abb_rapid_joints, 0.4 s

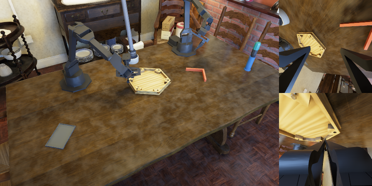R joints 35 18 106 48 76 44, 277 -141 849, -55 49 -68, -55 -82 -15, 2. L joints 13 -17 120 33 74 -40, 308 303 954, -2 -53 -85, 70 59 -39, 66. Camera 1238 -594 1619, -66 35 -66, 47 88 0
T_ROB_R: MoveAbsJ [34.8,18.3,105.6,47.7,76.2,44.2], vmax, fine, tool0;
T_ROB_R: g_MoveTo 1.7;
T_ROB_L: MoveAbsJ [13.3,-17.4,119.9,32.8,73.7,-40.4], vmax, fine, tool0;
T_ROB_L: g_MoveTo 65.5;

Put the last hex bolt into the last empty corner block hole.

T_ROB_R: MoveAbsJ [39.8,17.8,111.2,50.5,70.9,53.2], vmax, fine, tool0;
T_ROB_R: g_MoveTo 0.0;
